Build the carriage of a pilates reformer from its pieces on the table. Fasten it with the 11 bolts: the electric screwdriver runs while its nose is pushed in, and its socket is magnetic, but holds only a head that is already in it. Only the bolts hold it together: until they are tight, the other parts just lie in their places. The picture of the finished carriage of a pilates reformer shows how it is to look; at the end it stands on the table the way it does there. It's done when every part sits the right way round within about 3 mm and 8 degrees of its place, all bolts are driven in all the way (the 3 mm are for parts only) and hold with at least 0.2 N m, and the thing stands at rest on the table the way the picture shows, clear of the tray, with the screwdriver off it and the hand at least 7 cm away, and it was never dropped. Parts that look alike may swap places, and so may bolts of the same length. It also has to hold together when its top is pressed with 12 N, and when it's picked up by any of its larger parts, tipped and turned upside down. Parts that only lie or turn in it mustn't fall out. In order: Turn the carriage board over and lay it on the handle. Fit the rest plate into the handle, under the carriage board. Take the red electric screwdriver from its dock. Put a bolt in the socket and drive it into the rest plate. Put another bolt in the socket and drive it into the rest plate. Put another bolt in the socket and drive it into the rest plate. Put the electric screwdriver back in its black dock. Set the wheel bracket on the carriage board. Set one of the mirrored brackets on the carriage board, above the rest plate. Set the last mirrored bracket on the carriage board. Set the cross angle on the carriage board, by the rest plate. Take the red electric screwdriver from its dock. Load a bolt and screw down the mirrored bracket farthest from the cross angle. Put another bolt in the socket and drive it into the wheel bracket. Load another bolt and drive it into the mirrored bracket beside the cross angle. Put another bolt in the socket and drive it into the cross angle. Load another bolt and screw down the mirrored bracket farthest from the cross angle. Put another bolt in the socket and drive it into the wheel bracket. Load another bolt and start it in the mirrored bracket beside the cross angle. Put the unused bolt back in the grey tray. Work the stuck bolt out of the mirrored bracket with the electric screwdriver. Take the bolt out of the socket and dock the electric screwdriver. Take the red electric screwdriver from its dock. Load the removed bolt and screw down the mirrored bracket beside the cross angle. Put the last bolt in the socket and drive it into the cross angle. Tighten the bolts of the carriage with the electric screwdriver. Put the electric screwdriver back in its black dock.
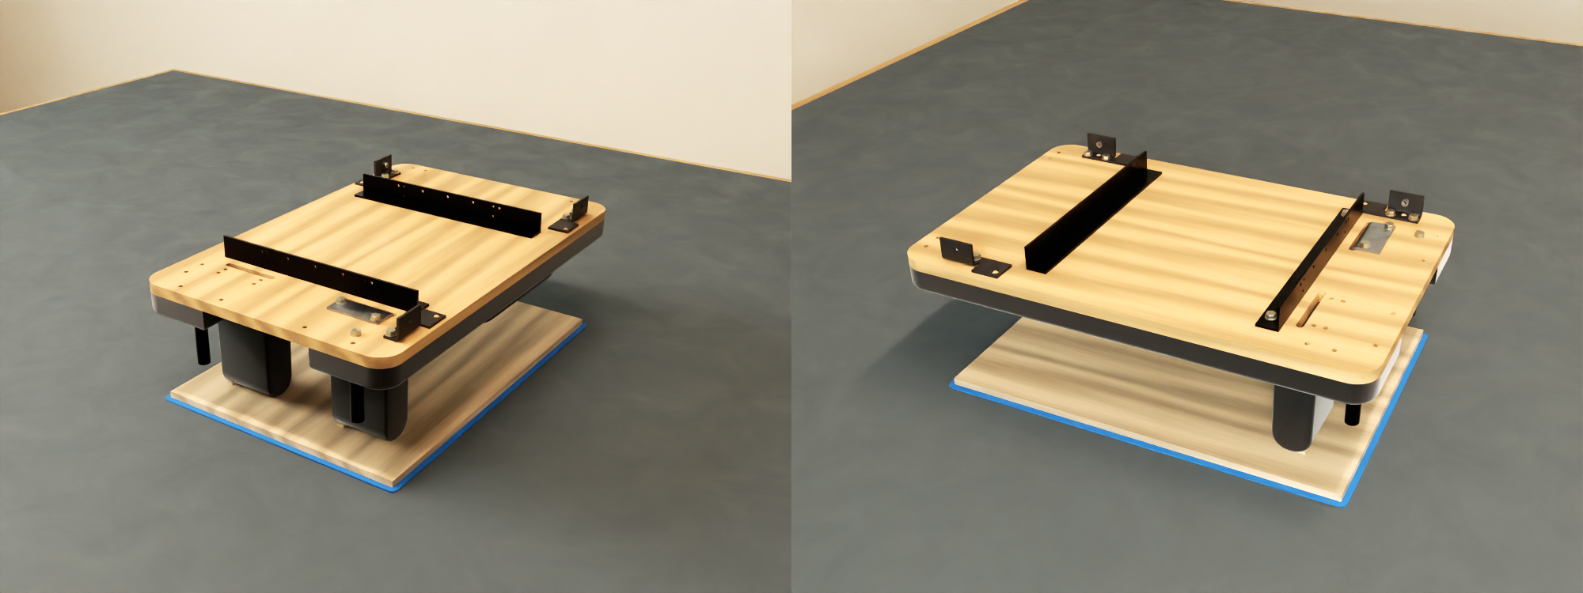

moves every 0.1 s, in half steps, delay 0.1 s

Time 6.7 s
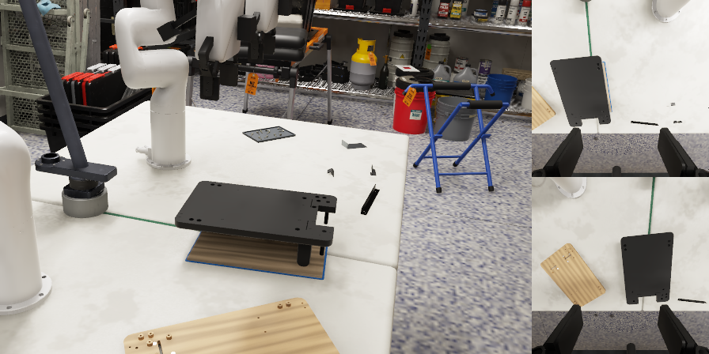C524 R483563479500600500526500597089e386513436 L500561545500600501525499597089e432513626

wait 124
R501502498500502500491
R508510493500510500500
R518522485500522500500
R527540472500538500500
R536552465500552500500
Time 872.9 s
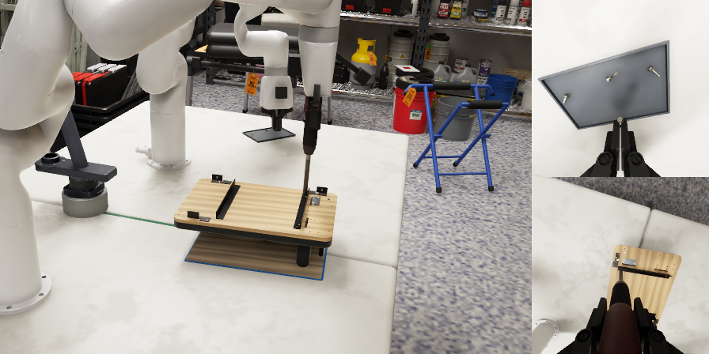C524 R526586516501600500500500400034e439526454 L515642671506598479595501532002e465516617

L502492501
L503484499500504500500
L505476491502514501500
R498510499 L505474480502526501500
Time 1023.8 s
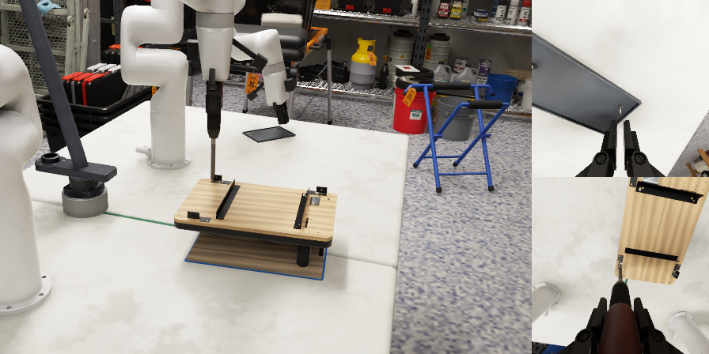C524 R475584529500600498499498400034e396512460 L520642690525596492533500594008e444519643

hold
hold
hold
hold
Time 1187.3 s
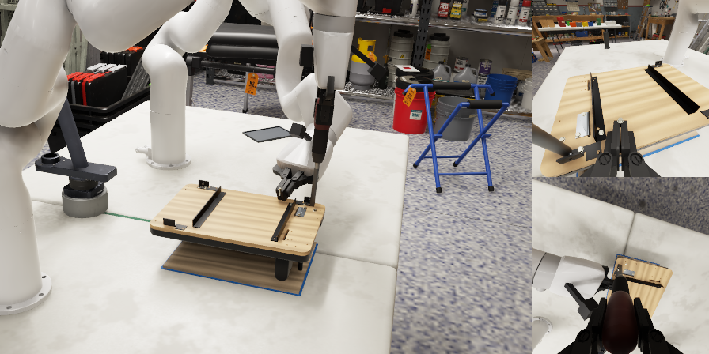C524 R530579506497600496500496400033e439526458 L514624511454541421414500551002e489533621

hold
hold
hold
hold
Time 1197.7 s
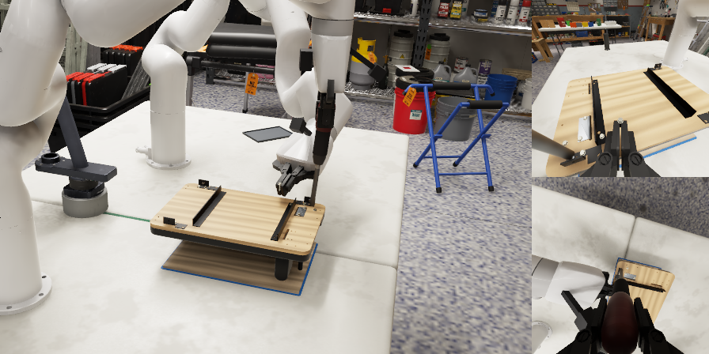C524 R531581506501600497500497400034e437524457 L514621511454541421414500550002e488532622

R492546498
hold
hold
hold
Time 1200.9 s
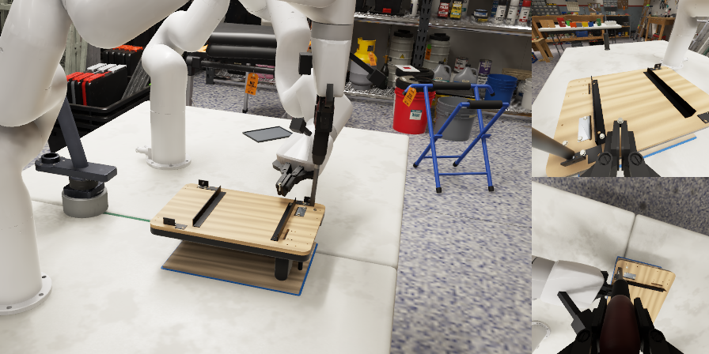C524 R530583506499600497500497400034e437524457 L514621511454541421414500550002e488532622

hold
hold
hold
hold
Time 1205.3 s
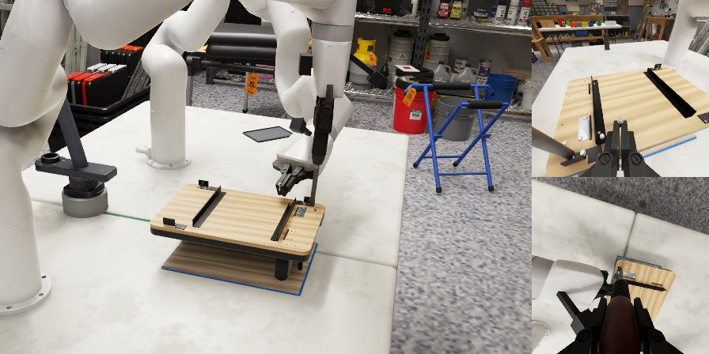C524 R530583506498600497500497400033e438525457 L514621511454541421414500550002e488532622

hold
L500502500
R497512501 L500508500
R497508501 L500514500
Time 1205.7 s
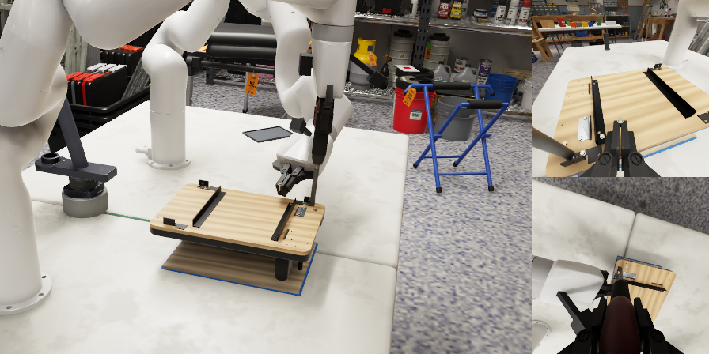C524 R530583506498600497500497400034e438525457 L514622511454541421414500551002e488532622

R497508501 L500514500e507506495
R500506500 L500510500
R500504500 L500508500
R499502502
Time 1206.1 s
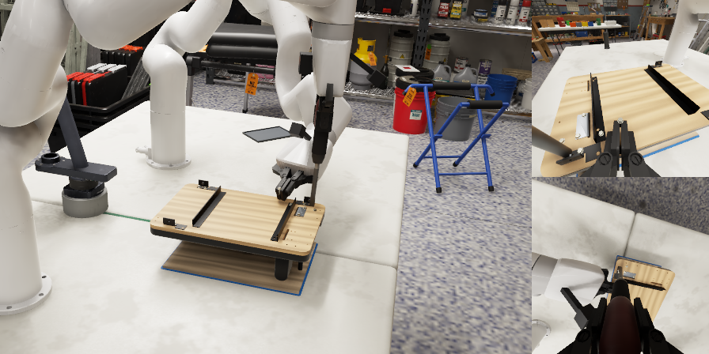C524 R530583506498600497500497400034e438525458 L514624511454541421414500551002e489533621

R499500502 L500504500
L500504500
hold
hold
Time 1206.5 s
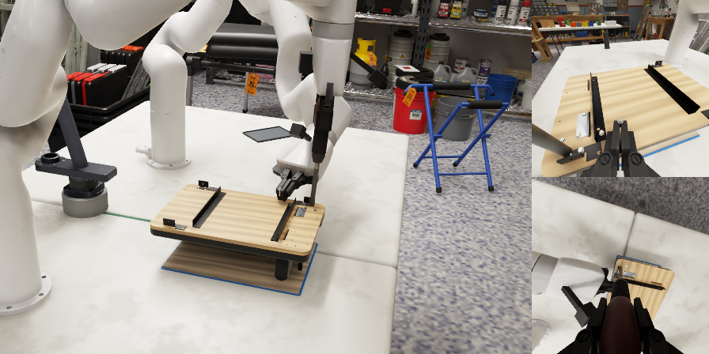C524 R530582506498600496500496400034e438525458 L514624511454541421414500551002e490533621

hold
R500500500
hold
hold
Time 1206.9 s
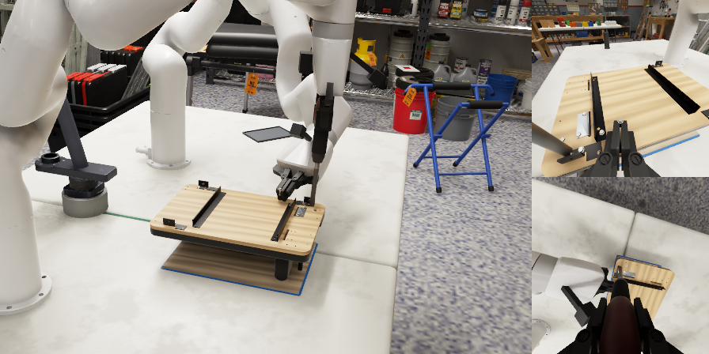C524 R530582506498600496500496400034e438525458 L514624511454541421414500551002e490533621

hold
hold
hold
hold
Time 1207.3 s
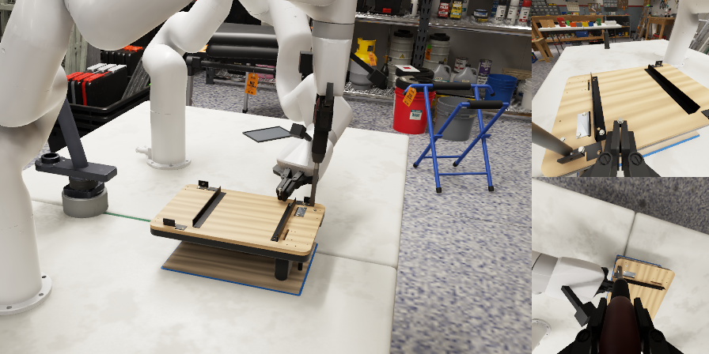C524 R530582506498600496500496400034e438525458 L514624511454541421414500550002e490533621

hold
hold
hold
hold
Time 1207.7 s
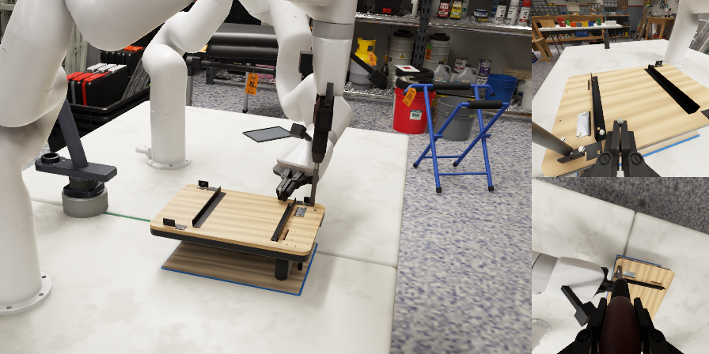C524 R530582506498600496500496400034e438525458 L515624511454541421414500550002e489533621

hold
R502498501
R502494501
R502490501 L497506501
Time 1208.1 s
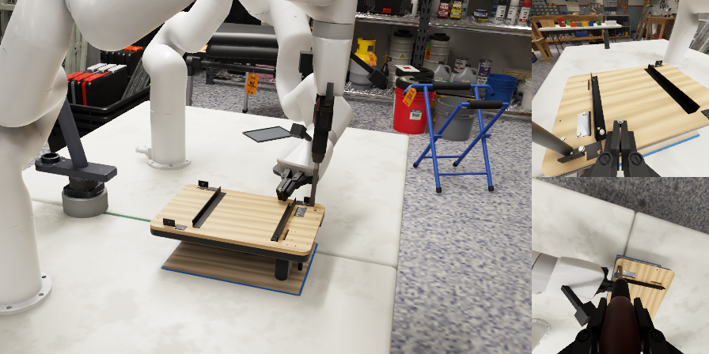C524 R530582506497600497500497400034e438525458 L515624511454541421414500550002e489533621

R502486501
L497508501
hold
hold
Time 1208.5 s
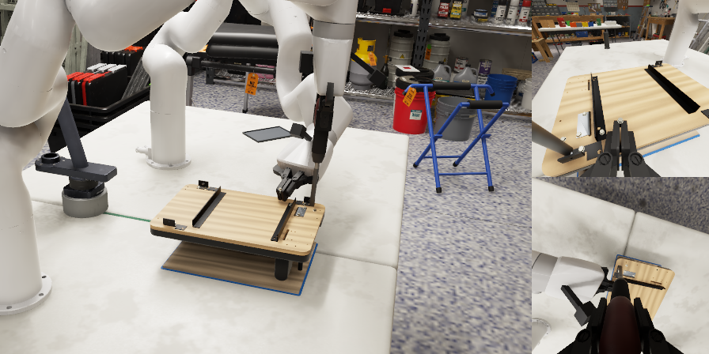C524 R530582506497600497500497400034e438525458 L515624511454541421414500551002e490533621

hold
R502486501
hold
hold
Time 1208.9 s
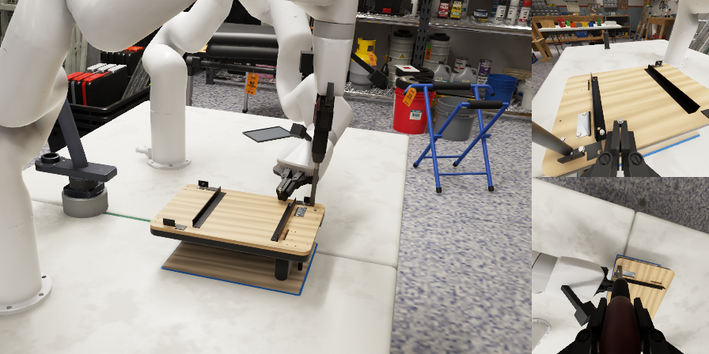C524 R530582506497600497500497400034e439525458 L515624511454540421414500551002e490533621

hold
hold
R502482501
R502478501 L497510501
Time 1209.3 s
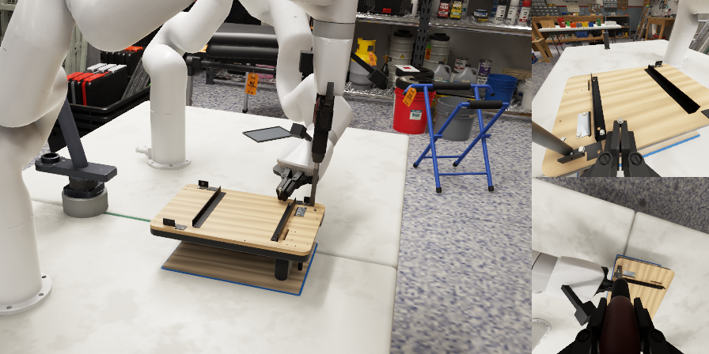C524 R530582506497600496500496400034e438525458 L515624511454540421414500551002e490533621

R502476501
R502476501 L497512501
hold
R502476501
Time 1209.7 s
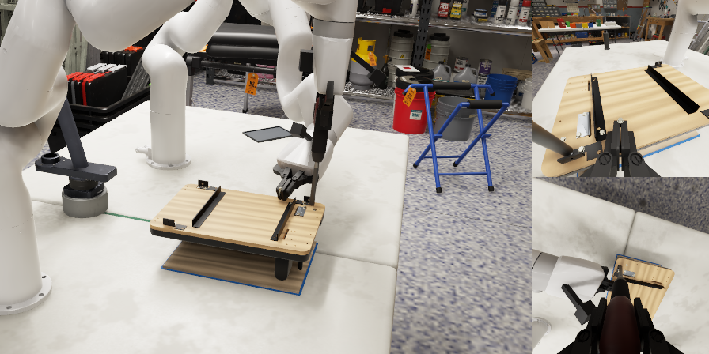C524 R530582506497600496500496400034e438525458 L514624511453540421414500551002e490533622

hold
hold
hold
hold
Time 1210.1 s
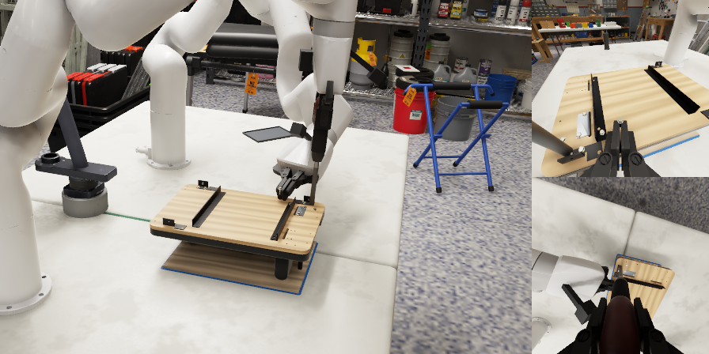C524 R530582506497600497500497400033e438525458 L514624511453540421414500551002e490533621

hold
hold
hold
R504474500
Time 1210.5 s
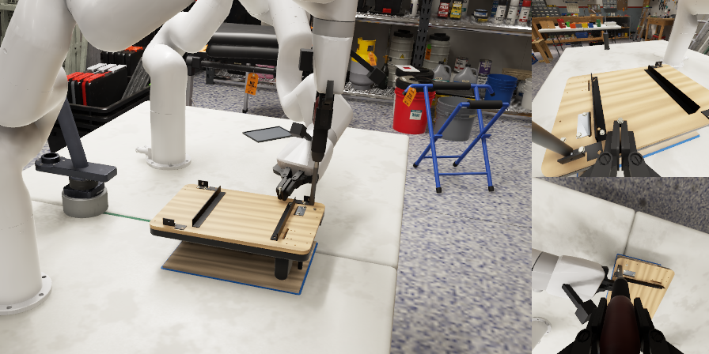C524 R530581506497600496500496400034e439525458 L514624510453540421414500551002e490533622

R504470500 L497516501
R504468500 L499518502
R503468502
L497520505
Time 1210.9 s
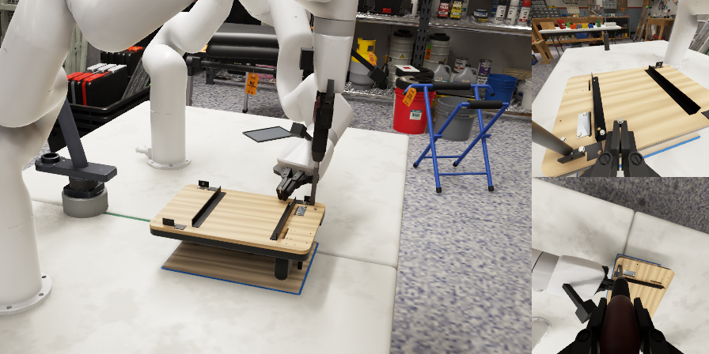C524 R530581505496600496500496400034e439526458 L515624510453540421414501551002e490534622

hold
hold
hold
hold
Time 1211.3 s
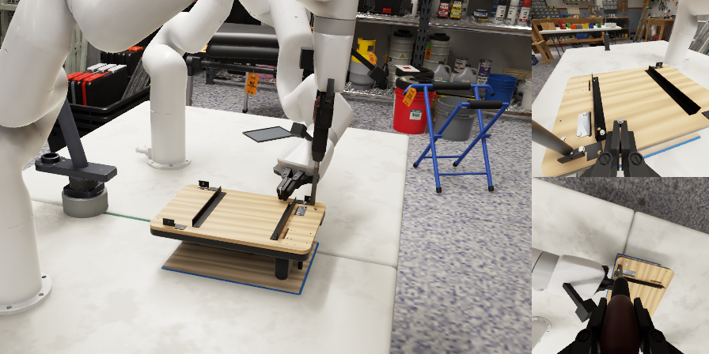C524 R530580506496600496500496400034e439526458 L515624510454539421414501551002e490534622

R503474502
R503472502
hold
hold
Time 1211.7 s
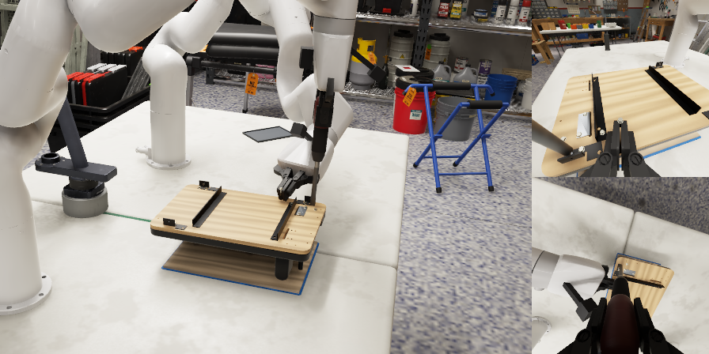C524 R530580506496600496500496400034e439526458 L515624510454540421414501551002e490534622

R503476502 L494518506
R503484502 L494516506
R503490502 L494512503
R503496499 L494508503
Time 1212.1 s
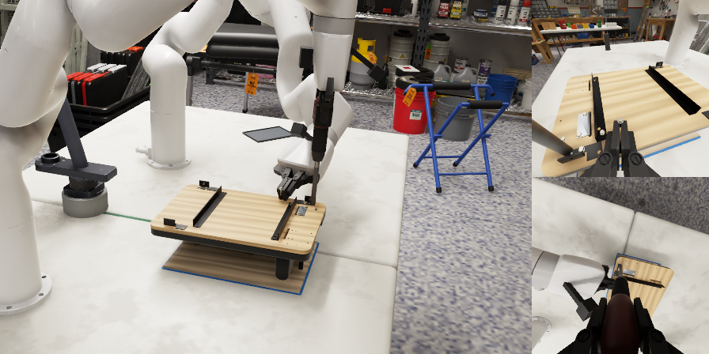C524 R530580506497600496500496400034e439526458 L515624510454540421414500550002e490534622

R502498501
R501498498 L495504501
hold
R501498498
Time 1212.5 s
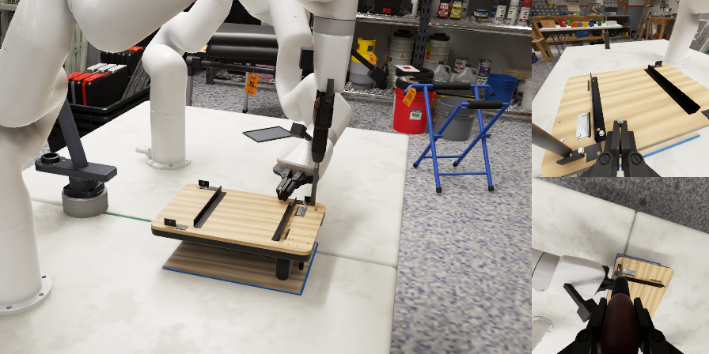C524 R530581506497600497500497400034e438525458 L515624511454541421414500550002e489533622

hold
hold
hold
hold
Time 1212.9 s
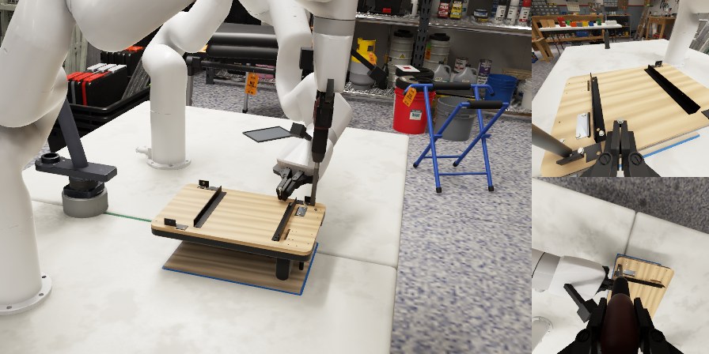C524 R530581506497600497500497400034e439525458 L515624511454541421414500550002e489533622

hold
hold
hold
hold
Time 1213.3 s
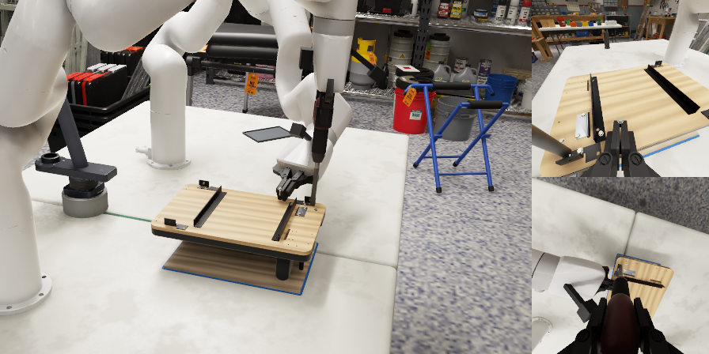C524 R530581506497600497500497400034e439525458 L514624511454541421414500550002e489533622

hold
hold
hold
hold
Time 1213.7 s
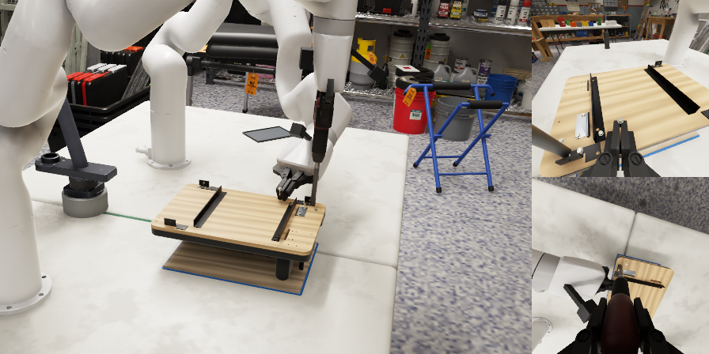C524 R530581506497600497500497400034e438525458 L514624511454541421414500550002e489533622

hold
hold
hold
hold
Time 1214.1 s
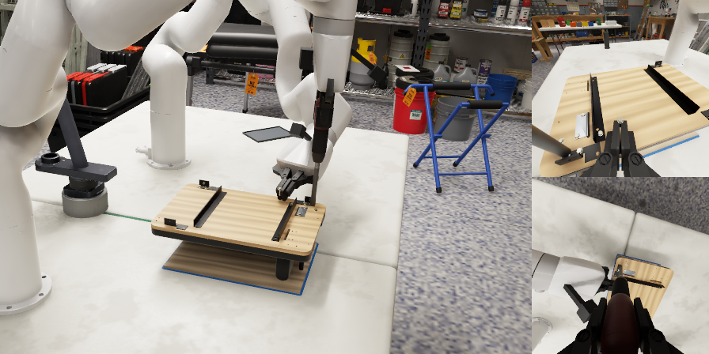C524 R530581506497600497500497400034e438525458 L514624511454541421414500550002e489533622

hold
hold
hold
hold
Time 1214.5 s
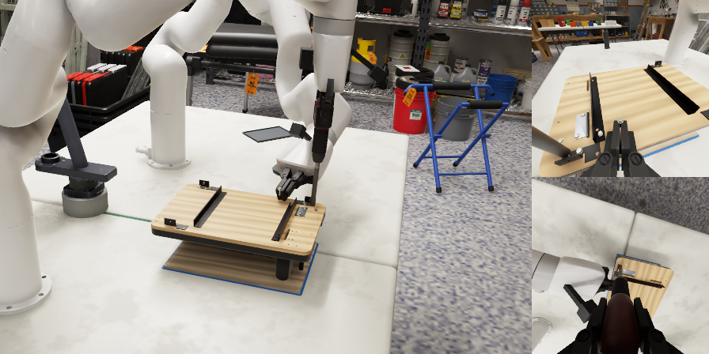C524 R530581506497600497500497400034e438525458 L514624511454541421414500550002e489533622

hold
hold
hold
hold
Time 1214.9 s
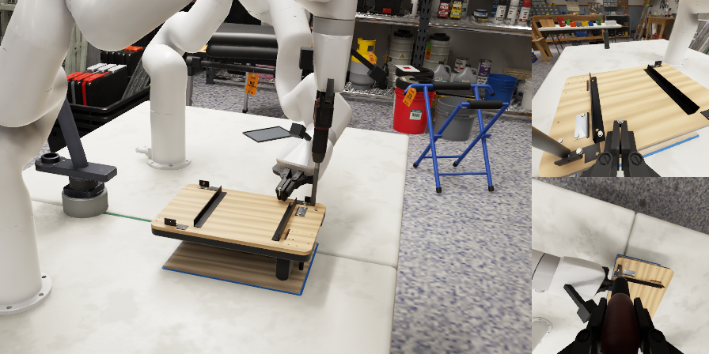C524 R530581506497600497500497400034e438525458 L514624511454541421414500550002e489533622

R500498500
hold
hold
hold
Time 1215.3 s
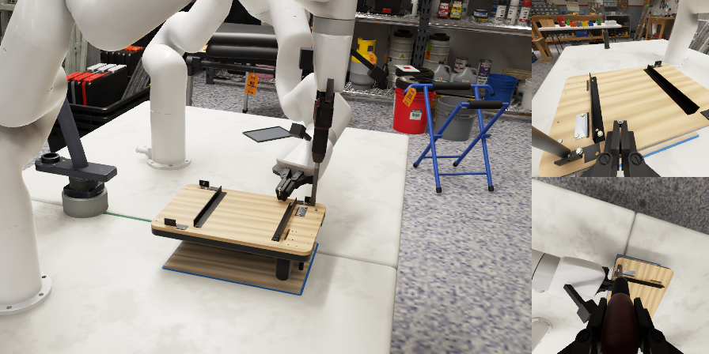C524 R530581506497600497500497400034e438525458 L514624511454541421414500551002e489533622

hold
hold
hold
hold
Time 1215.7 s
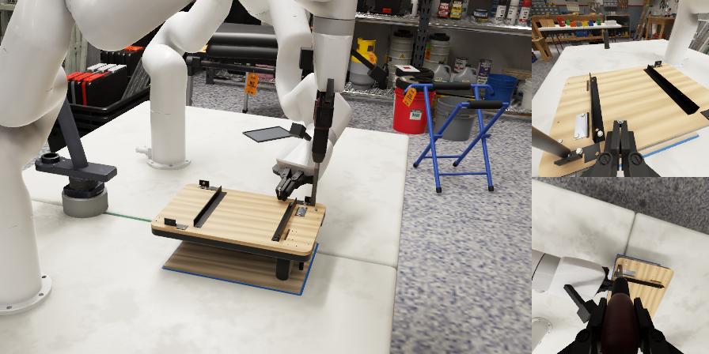C524 R530581506497600497500497400034e438525458 L514624511454541421414500551002e489533622

hold
hold
hold
hold
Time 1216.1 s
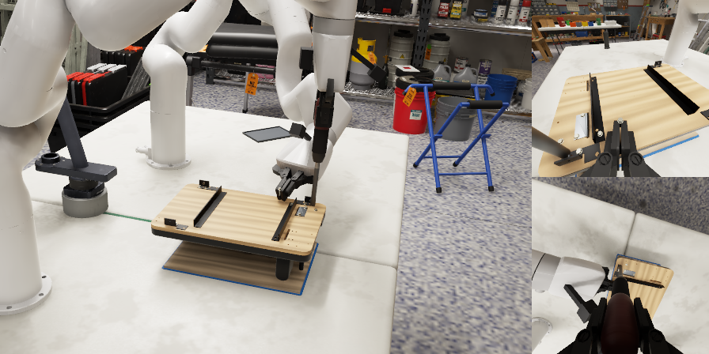C524 R530581506498600497500497400034e438525458 L514624511454541421414500551002e489533622

hold
hold
hold
hold
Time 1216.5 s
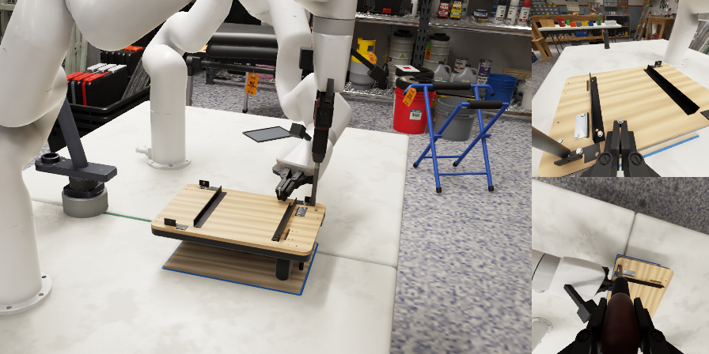C524 R530581506497600497500497400034e438525458 L514624511454541421414500551002e489533622

hold
hold
hold
hold
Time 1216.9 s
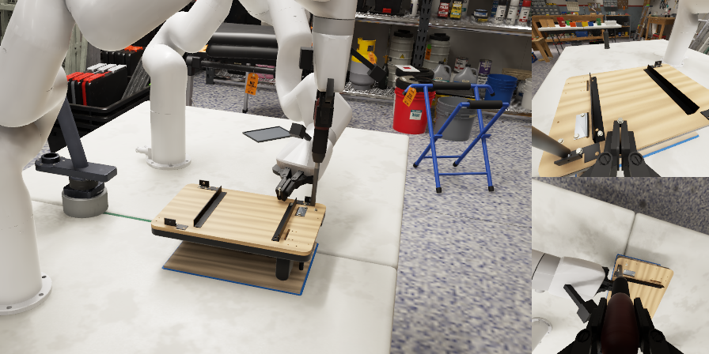C524 R530581506497600497500497400034e438525458 L514624511454541421414500551002e489533622

hold
hold
hold
hold
